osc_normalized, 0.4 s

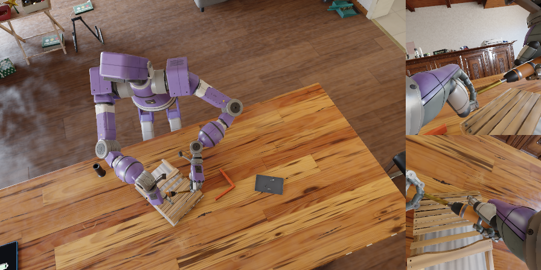R 538 37 872, -55 7 -83, 83 8 -55, 0, tips 66 96 79, 21 31 75, 5 28 62, -11 27 54. L 546 190 873, 60 -30 -74, -80 -29 -53, 0, tips 18 -39 106, 19 -51 108, 7 -45 62, -10 -43 56. Base. Camera 1186 303 2397, -54 -2 -84, 8 99 -7

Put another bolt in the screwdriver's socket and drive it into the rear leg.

[0.000, 0.000, 0.000, 0.000, 0.000, 0.000, 1.00, 0.000, 0.000, 0.000, 0.000, 0.000, 0.000, 0.000, 0.000, 0.000, 0.000, 0.000, 0.000, -0.003, -0.004, -0.008, 0.000, 0.000, 0.000, 1.00, 0.000, 0.000, 0.000, 0.000, 0.000, 0.000, 0.000, 0.000, 0.000, 0.000, 0.000, 0.000, 0.000, 0.000, 0.000]
